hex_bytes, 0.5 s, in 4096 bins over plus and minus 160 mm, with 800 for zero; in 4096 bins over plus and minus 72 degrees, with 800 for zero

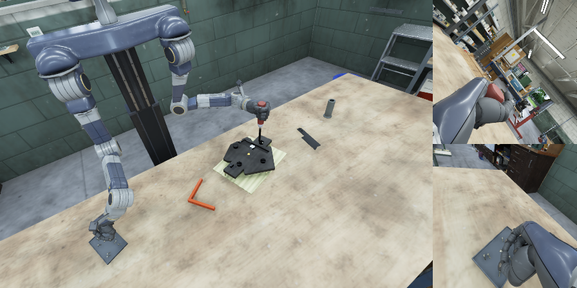R -525 769 329, -6 93 -37, -96 4 27, 0, tips 18 39 105, 20 52 107, 6 45 63, -10 43 56, -22 42 51. L 128 531 712, -9 -7 -99, -99 10 8, 0, tips 36 -64 103, 20 -34 73, 5 -33 73, -9 -29 69, -20 -28 67. Base. Camera 829, -8 68 73, 99 12 0

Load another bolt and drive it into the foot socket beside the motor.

7E271F69F9348AC657FFF80080080080080080080080080080080080080080080082FA0AC8C7C97B3724FE9800800800800800800800800800800800800800800800800800800
